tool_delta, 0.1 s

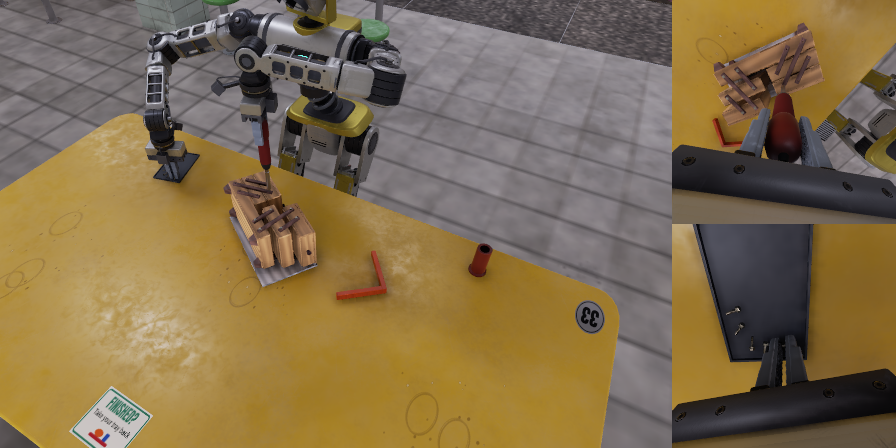R -528 993 1152, 0 100 0, 100 0 -7, 6. L -182 679 934, -2 100 0, 14 0 99, 34. Base. Camera 1008, 0 73 68, 100 0 0

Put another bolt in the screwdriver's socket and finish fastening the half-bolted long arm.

R501501500500500500501 L500501500500500500466 B500500500
